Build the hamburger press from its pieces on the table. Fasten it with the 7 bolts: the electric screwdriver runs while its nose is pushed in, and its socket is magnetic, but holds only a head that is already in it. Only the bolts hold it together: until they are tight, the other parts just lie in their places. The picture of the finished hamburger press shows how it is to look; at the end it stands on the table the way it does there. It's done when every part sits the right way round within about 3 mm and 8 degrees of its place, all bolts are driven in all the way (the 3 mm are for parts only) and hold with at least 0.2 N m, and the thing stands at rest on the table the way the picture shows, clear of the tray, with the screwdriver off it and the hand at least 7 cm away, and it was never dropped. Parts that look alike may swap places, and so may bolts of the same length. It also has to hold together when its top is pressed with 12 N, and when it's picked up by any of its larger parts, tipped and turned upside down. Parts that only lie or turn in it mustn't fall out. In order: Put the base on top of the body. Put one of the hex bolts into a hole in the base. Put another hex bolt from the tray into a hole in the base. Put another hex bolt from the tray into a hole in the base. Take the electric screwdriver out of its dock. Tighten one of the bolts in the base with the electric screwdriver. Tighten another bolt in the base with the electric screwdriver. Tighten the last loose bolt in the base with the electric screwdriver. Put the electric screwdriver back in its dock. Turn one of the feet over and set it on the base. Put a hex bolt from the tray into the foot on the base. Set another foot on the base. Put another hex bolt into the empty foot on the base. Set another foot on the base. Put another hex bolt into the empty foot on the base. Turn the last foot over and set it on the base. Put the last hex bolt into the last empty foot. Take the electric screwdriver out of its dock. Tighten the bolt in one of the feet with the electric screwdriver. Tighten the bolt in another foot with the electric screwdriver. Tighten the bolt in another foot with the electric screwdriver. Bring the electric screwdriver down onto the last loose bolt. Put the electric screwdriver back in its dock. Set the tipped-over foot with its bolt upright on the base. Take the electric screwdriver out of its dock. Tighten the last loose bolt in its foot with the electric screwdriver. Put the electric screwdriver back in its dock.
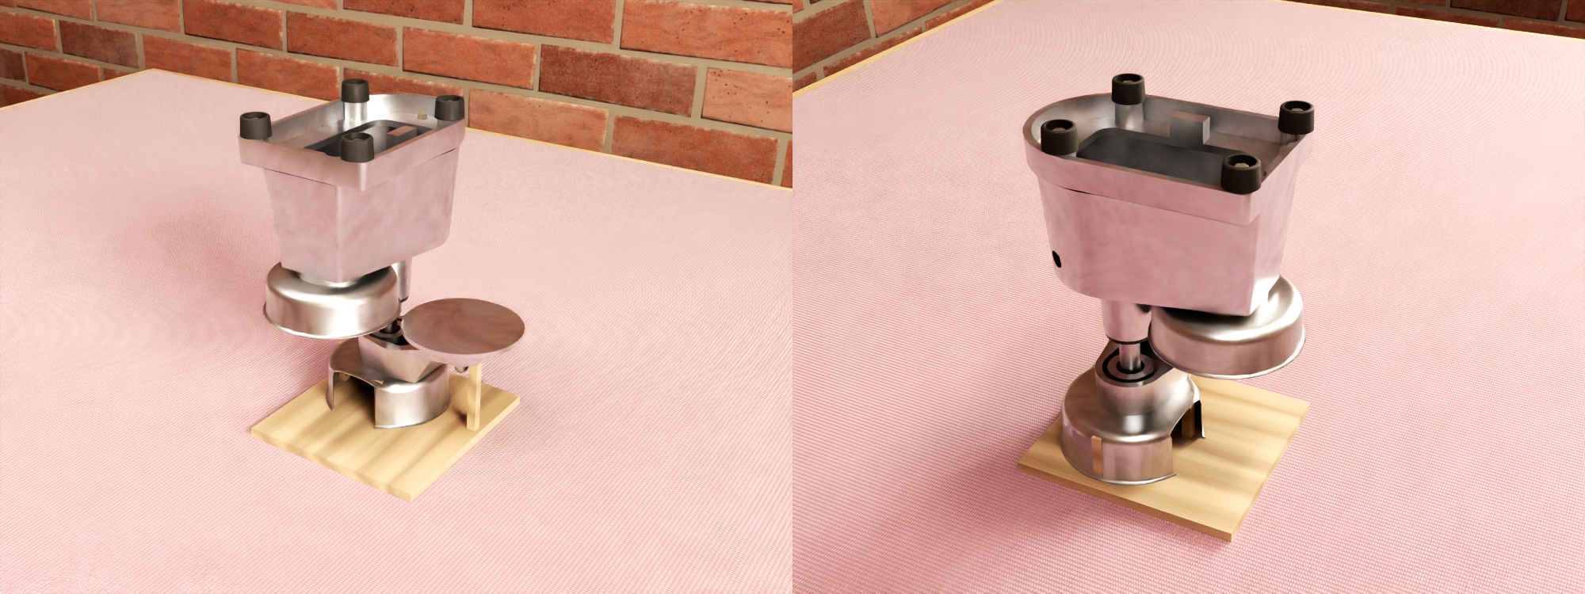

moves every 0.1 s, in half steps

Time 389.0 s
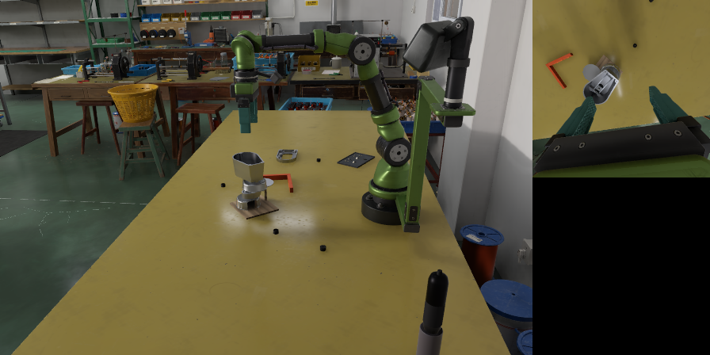C523 R486586545500600500483500401094e564535547

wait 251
R501500502
R502504506500502500500
R503508516500506500500
R505514529500510500500
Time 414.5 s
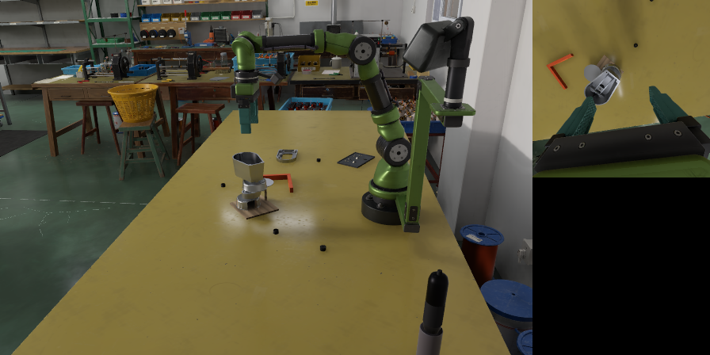C523 R487587547500600500481500402094e564535548

R511520542500514500500
R515526557500518500500
R517530569500522500500
R519536577500526500500
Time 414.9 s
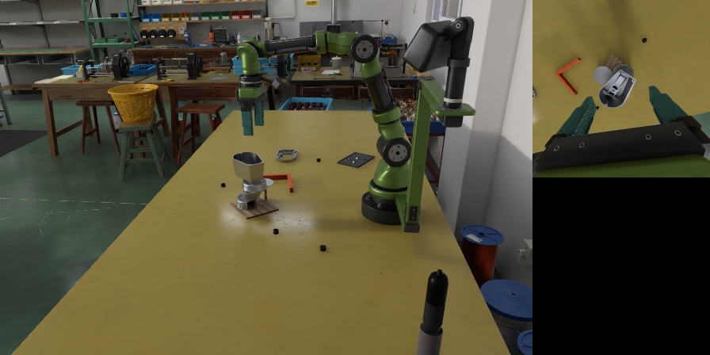C523 R490592559500600500468500405094e567534550

R520538582500528500500
R522538588500530500500
R523540589500530500500
R523540589500528500500
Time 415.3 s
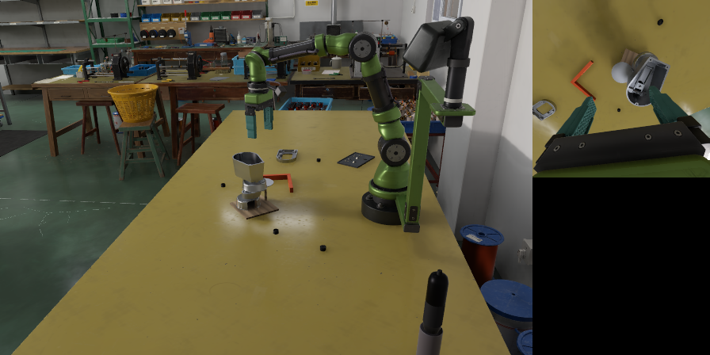C523 R494600576500600499450499413094e567534554

R520538589500528500500
R519540587502528499500
R519540587502528499500
R519542587501530502500
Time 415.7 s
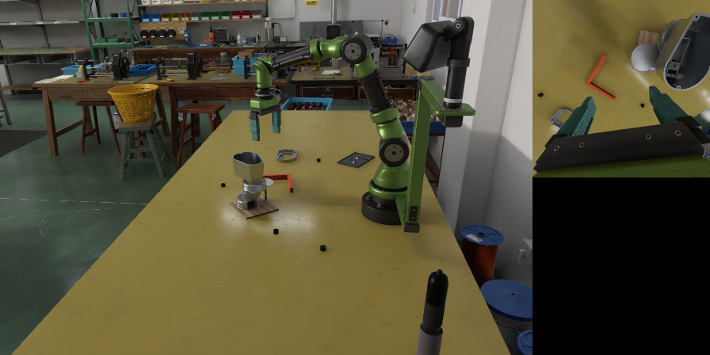C523 R498609596500600499432500426094e564536559

R519542587501530502500
R521542586500528500500
R521540586500528500500
R519540587500528500500
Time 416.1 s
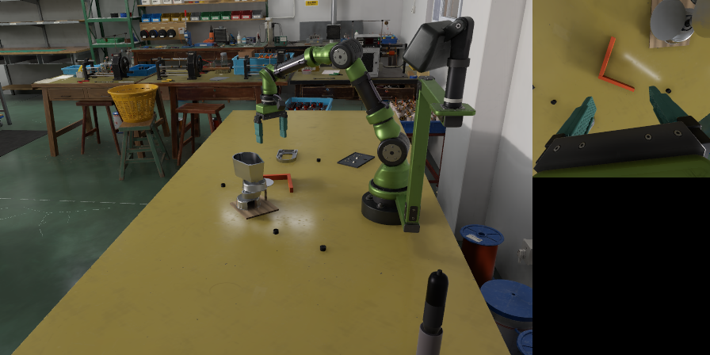C523 R504619617500600499416500446094e558540566

R518538589503528500500
R519540587503528500500
R522540588500528500500
R520542589500528500500
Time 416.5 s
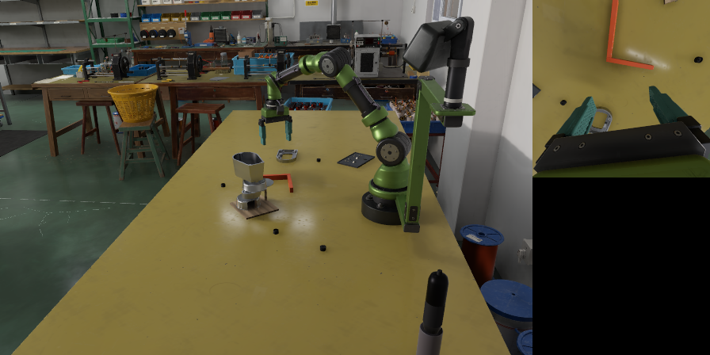C523 R508628637500600499406500465094e552548577

R520544589501530502500
R519542587501530502500
R519540585500528500500
R519542585502528499500
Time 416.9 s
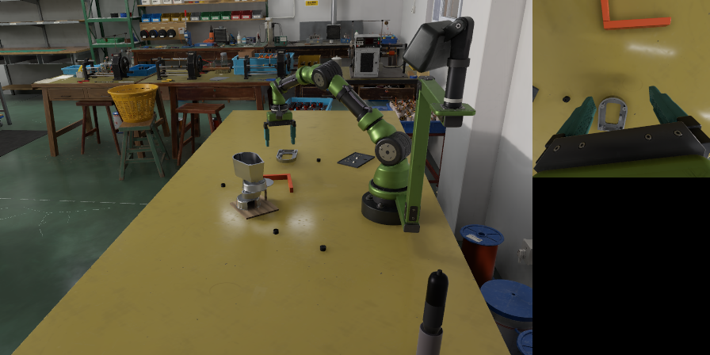C523 R512638657500600499401500487094e548560591

R521542586503528500500
R518538583501526502500
R516532574501524502500
R513526561501520502500
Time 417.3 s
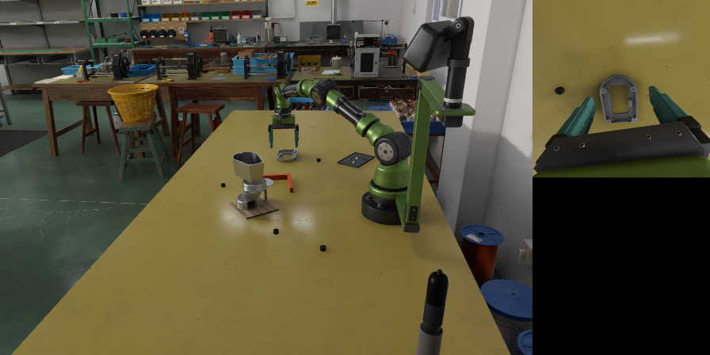C523 R517646674500600500400500508094e549577605

R509520546500514500500
R508514532500510500500
R505508519501506502500
R503502510
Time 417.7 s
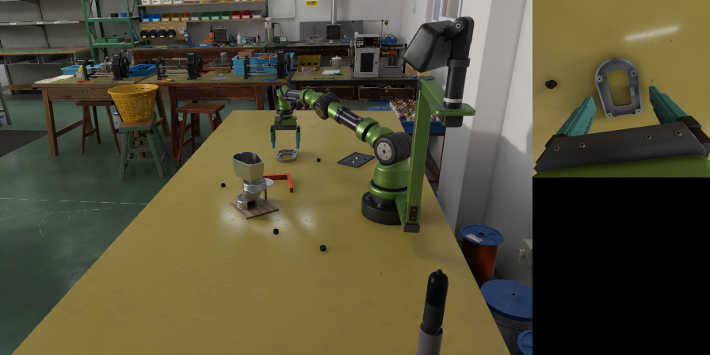C523 R519650682500600499401500516094e552589612

hold
hold
hold
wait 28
R502504499
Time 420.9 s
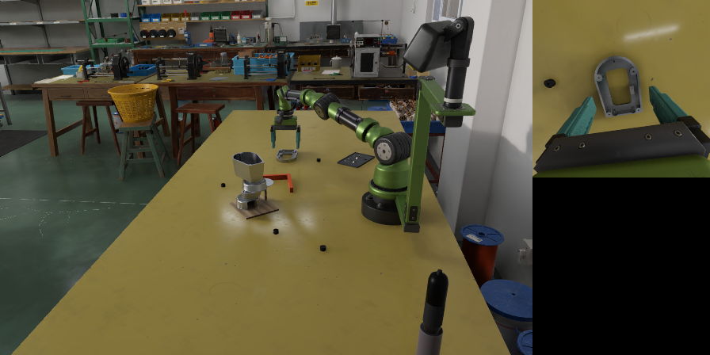C523 R519650682499600500401500516094e552589612

R502508499
R502514499502502499500
R502520499
R502522499
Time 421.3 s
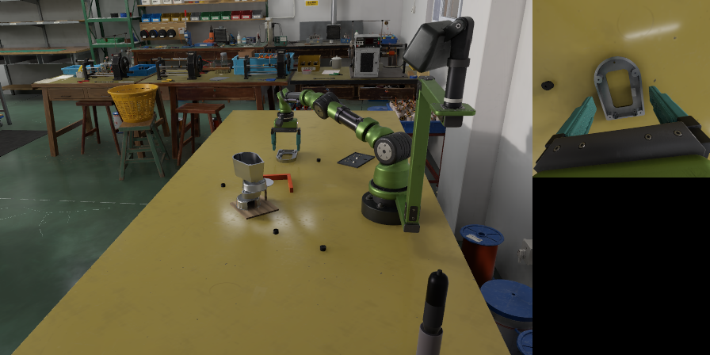C523 R519652682500600500401500517094e551588611

R503526497
R502524499
R500520500
R501516502
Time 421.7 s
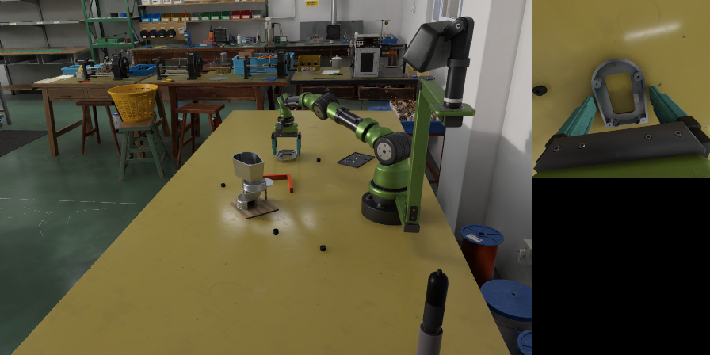C523 R519658682500600500401500517094e551589611

R501514502
R500510500
R500506500
hold
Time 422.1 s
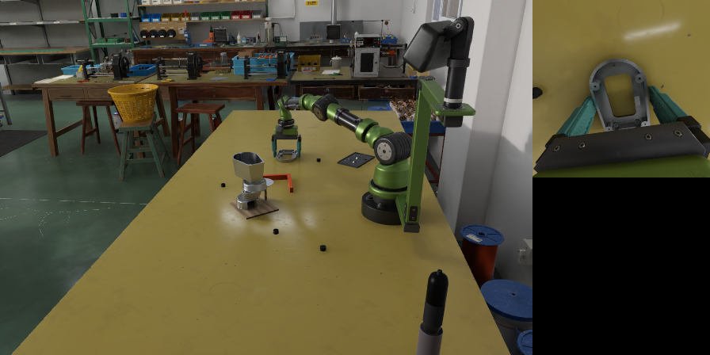C523 R520660682500600500401500517094e551590612

R500500500499500498460
R500500500499500498460
R500500500500500500460
hold
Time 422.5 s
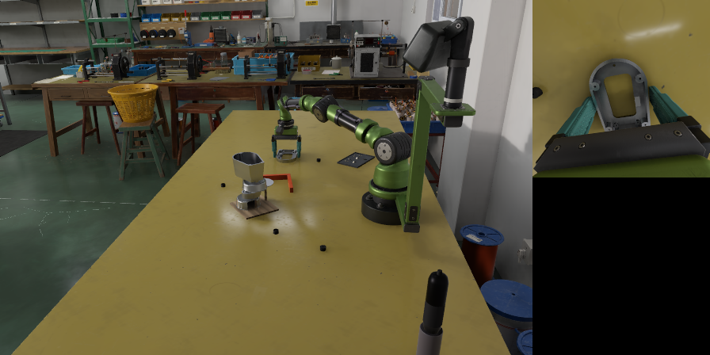C523 R520660682501600500401501517092e551591612

R499500498500500500460
R500500500500500500490
R500500500500500500490
R500500500500500500490
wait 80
R500498500
R500494500
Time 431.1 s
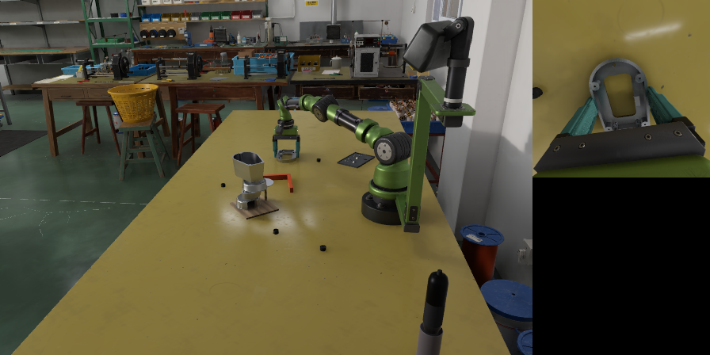C523 R520660682501600500401501517085e551591612

R500488497
R500480497500498500500
R497472493500492500500
R495462484500486500500
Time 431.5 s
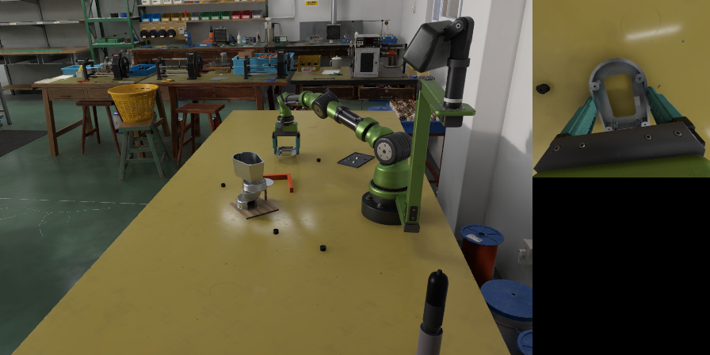C523 R519655680500600500401500513085e551588611

R490454469498478501500
R487446459498468501500
R486440447498458501500e503422459
R482440437500450503500
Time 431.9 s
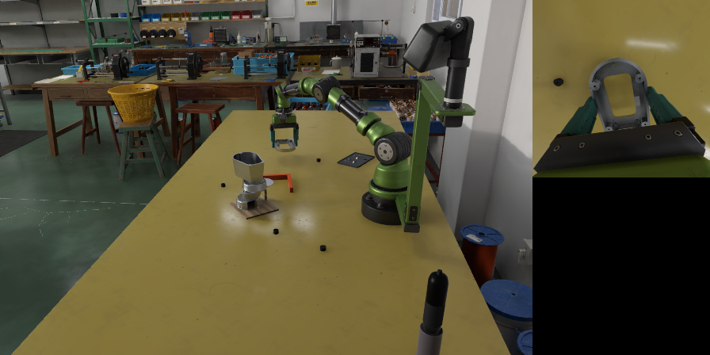C523 R516643670499600500401499485085e550573603

R480440431500446503500
R479442430498442501500
R479444430498440501500
R478446428498440501500
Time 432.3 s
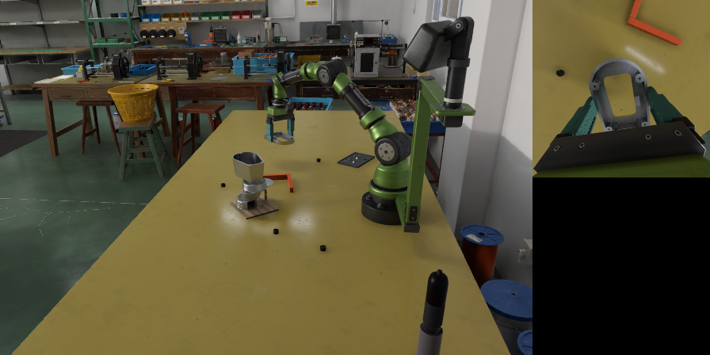C523 R512630655497600499417497444085e553557592

R479450427498440501500
R479452427498440501500
R479454427498440501500
R482458430498440501500
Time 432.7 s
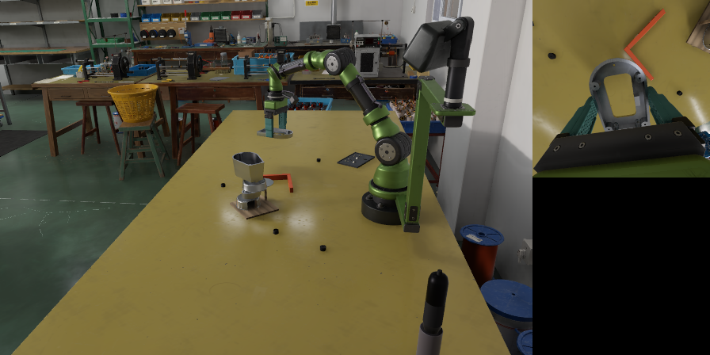C523 R508621640497600497447496415085e557547583

R482462430500440503500
R482464430500440503500
R482468430498440501500
R482472430498440501500
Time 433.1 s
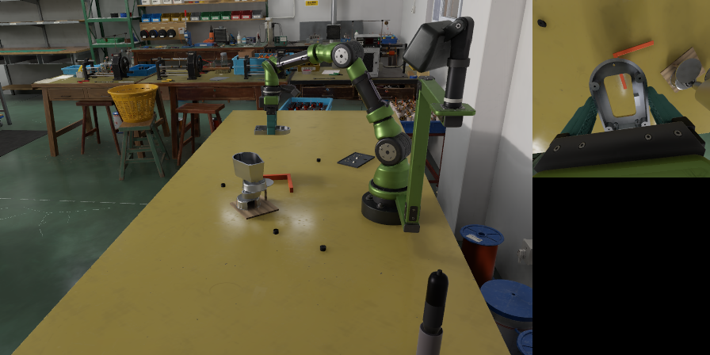C523 R503612623497600495497495400085e561541575

R483472431501440502500
R482474433501440502500
R482478433500440503500
R484482436500440503500
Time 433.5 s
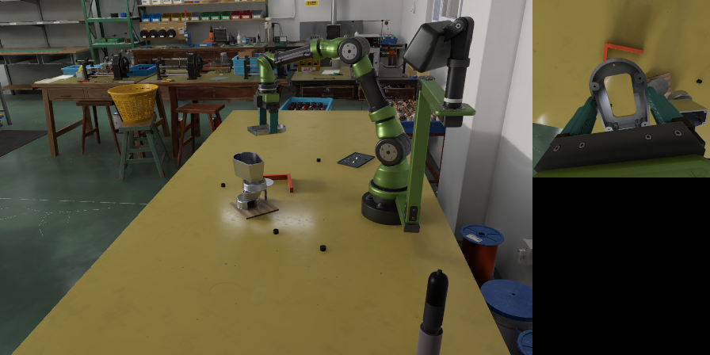C523 R500608610498600495537496407085e565538569

R483484434501440502500
R482486433501440502500
R483490434501440502500
R484494436501442502500
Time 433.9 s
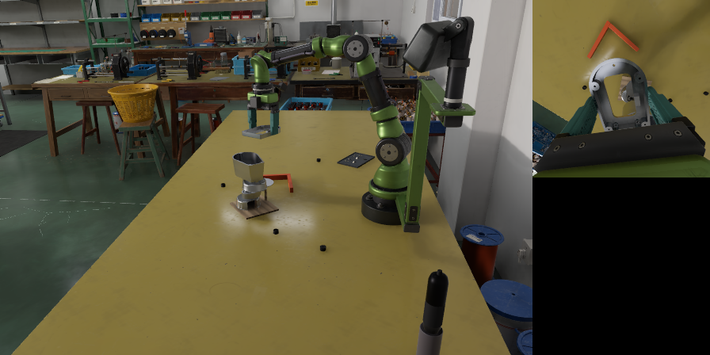C523 R495605593499600495579498439085e567536565

R484496436501442502500
R482496437501440502500
R482498437501440502500
R482498437501440502500
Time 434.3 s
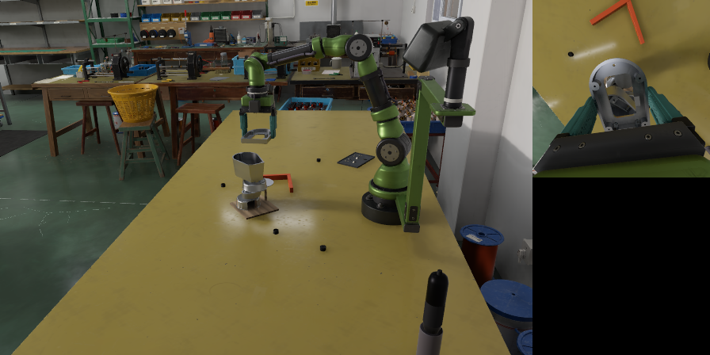C523 R492604579499600496598500480085e567535562

R481502438501440502500
R481504438501440502500
R483506441503444500500
R486506447504450502500
